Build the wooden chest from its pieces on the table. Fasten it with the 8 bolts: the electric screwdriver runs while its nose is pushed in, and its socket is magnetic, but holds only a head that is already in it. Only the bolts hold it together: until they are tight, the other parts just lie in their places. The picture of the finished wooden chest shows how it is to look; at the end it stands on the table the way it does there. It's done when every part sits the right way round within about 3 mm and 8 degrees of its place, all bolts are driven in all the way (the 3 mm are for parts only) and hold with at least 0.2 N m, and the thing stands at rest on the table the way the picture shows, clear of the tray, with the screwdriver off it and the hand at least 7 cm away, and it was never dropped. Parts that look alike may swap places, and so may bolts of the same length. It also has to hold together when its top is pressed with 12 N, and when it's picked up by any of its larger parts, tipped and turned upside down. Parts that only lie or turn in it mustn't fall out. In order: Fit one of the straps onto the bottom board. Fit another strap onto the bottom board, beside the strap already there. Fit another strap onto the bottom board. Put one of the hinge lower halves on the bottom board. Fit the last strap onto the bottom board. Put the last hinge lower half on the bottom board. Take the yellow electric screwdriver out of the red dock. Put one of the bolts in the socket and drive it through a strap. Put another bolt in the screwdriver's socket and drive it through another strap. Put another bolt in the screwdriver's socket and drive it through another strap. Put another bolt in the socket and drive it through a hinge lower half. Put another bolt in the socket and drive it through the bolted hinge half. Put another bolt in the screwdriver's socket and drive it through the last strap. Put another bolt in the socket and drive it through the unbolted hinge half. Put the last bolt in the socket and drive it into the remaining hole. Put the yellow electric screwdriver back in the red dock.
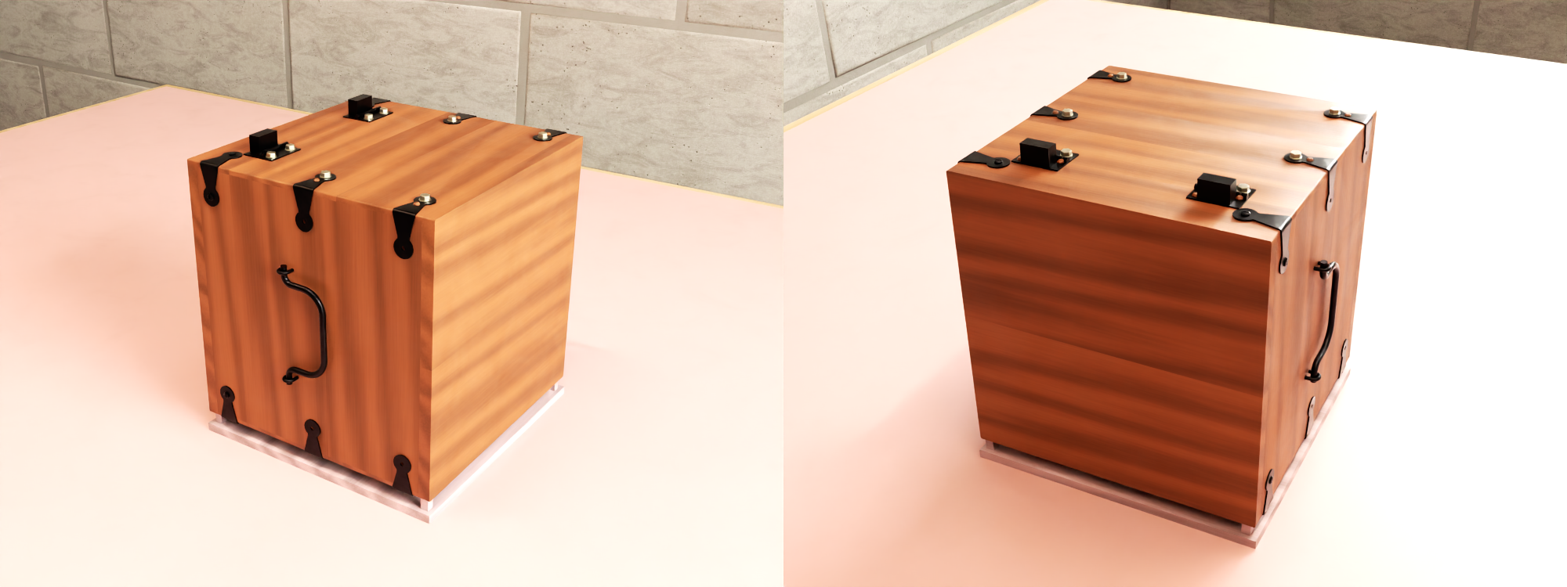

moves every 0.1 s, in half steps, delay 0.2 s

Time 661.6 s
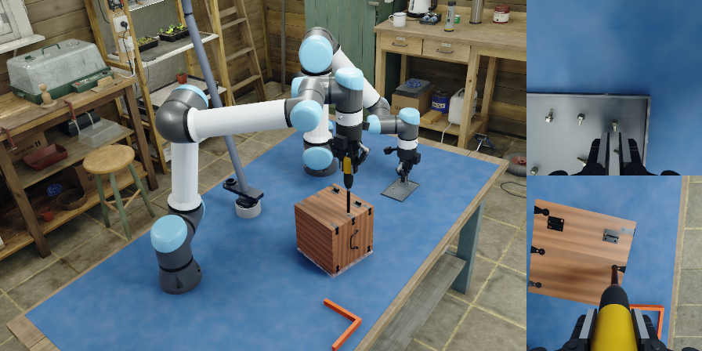C532 R546697565499600500575501434030 L619786674499600501566500575008

L501510502
L500508500499500498500
L500506500
L500506500
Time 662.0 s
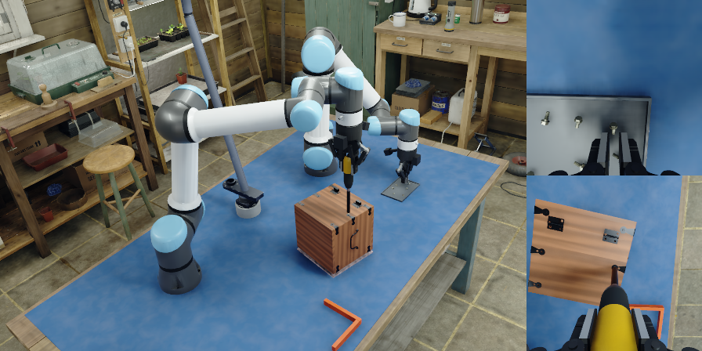C532 R546697565499600500575501434030 L619787674499600501566500575008

L500504500
hold
L500502500
hold
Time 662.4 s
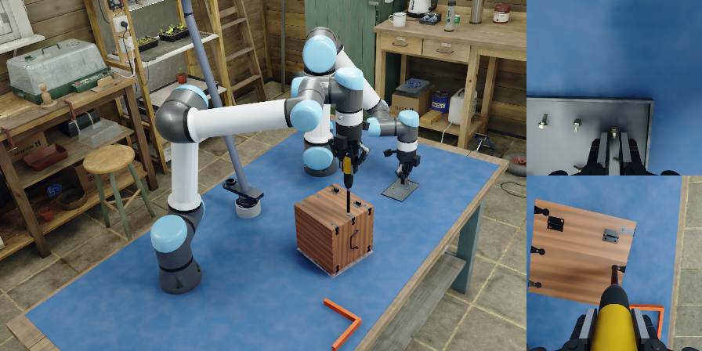C532 R546697565499600500575501434030 L619788674500600500566500575008

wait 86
L500502500500500500495
hold
L500502500500500500494
hold
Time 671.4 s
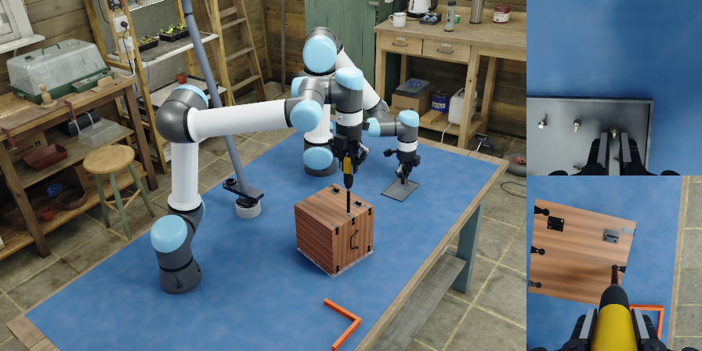C532 R546697565499600500575501434030 L619788674500600500566500575006

hold
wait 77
R500500500
R500502500
hold
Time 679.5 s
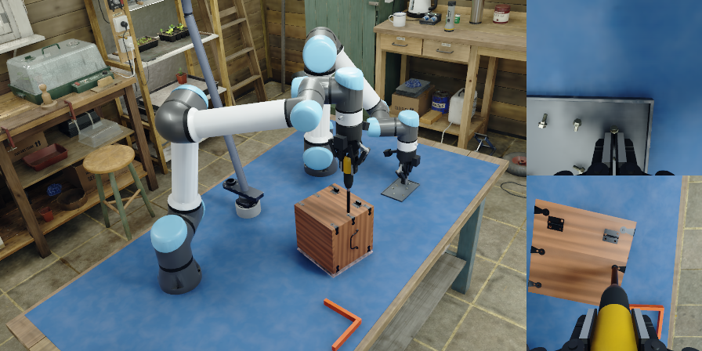C532 R546697565499600500575501434030 L619788674500600500566500575002

R500502500
hold
R500502500
hold
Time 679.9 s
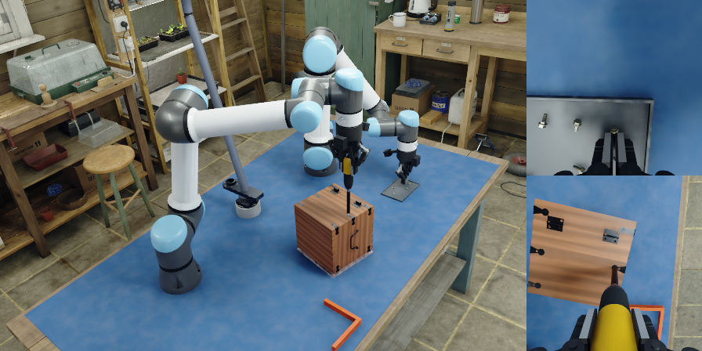C532 R546698565499600500575501434030 L619788674500600500566500575002

R500502500
hold
R500502500
hold
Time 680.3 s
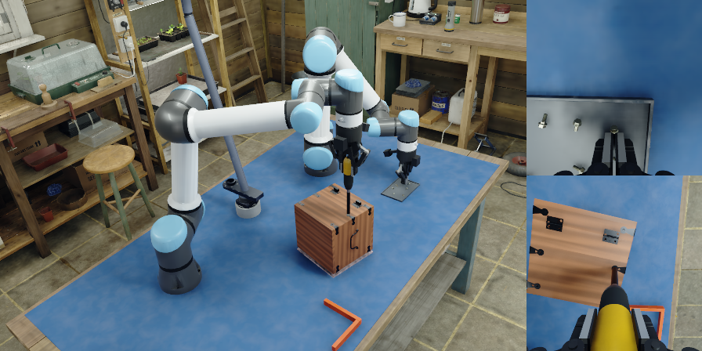C532 R546699565499600500575501434030 L619788674500600500566500575002

hold
hold
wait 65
R501502502
R501508502
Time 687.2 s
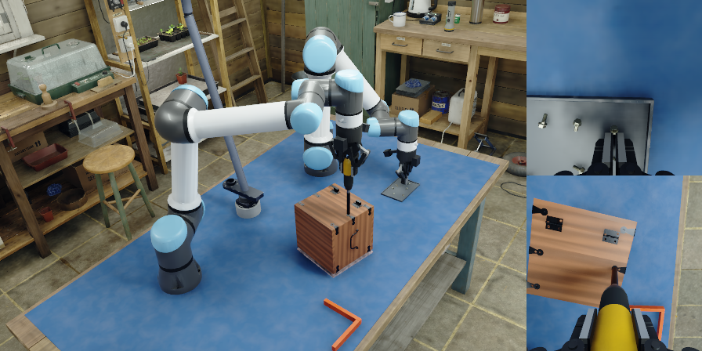C532 R546699565499600500575501434030 L619788674500600500566500575002

R500512500
R500514500
hold
hold
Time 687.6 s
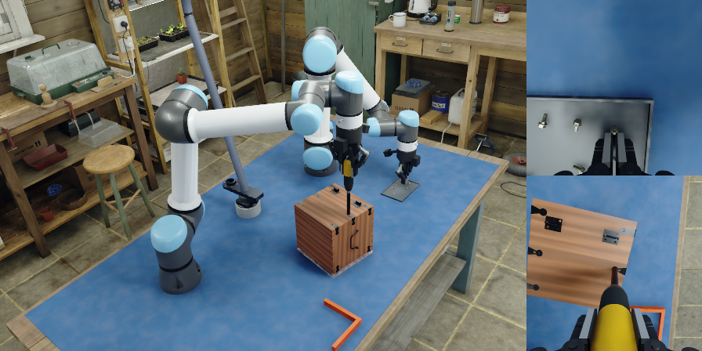C532 R546700565499600500575501434030 L619788674500600500566500575002

hold
R500510500
R500512500
hold
